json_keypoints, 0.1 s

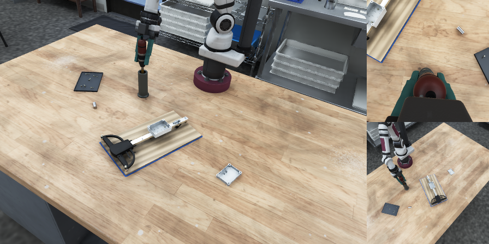R 266 -197 925, 36 2 -93, 5 -100 0, 32. Camera 1030 378 1448, -68 -33 -66, -50 86 8
{"arm": {"points": [223.6, -199.2, 1036.9, 265.0, -171.3, 924.8, 267.6, -223.2, 924.8]}}

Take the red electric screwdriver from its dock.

{"arm": {"points": [224.1, -198.4, 1066.8, 266.6, -186.0, 954.8, 267.6, -206.1, 954.8]}}
